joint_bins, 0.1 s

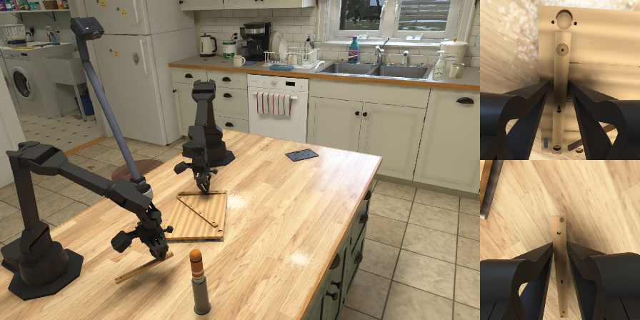R joints 27 9 112 7 56 140, 384 -285 59, 0 11 -99, 89 -45 -5, 14. L joints 62 16 106 -4 58 -86, 257 128 38, 5 3 -100, 49 -87 0, 27. Camera 1051 -849 784, -48 76 -44, 86 51 -5

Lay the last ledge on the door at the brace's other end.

136 125 127 138 128 100 40 128 127 128 128 130 128 103
